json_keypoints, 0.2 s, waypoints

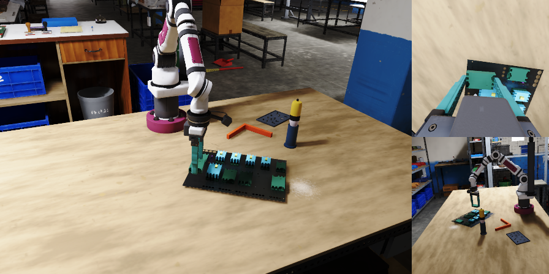R 426 -40 68, -1 -1 -100, -83 56 0, 65. Camera 1222 -380 621, -80 37 -47, 41 91 2
{"arm": {"points": [426.6, -38.5, 188.1, 460.9, -64.1, 68.2, 391.0, -16.2, 68.0]}}

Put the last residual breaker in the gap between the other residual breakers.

{"arm": {"points": [451.5, 10.3, 190.9, 482.3, -11.2, 71.0, 420.6, 31.1, 70.9]}}
